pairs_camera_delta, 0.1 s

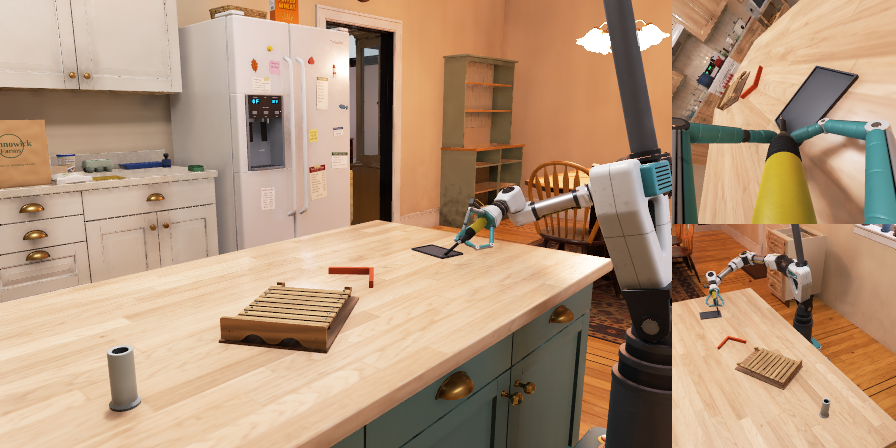R 401 66 1717, -75 53 -38, 31 80 51, 19, tips 0 -16 166, 14 8 166, -14 8 165. Base. Camera 446, -1 -98 -20

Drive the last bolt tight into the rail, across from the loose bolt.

position x=+0 y=-1 z=+0 rotation rx=+0.3 ry=+0.1 rz=-0.5 grip=-15 thumb thumb_x=+0 thumb_y=+16 thumb_z=-11 index index_x=-28 index_y=-14 index_z=-23 middle middle_x=+26 middle_y=-13 middle_z=-21 | base forward=+0 left=+0 turn_left=+0.0
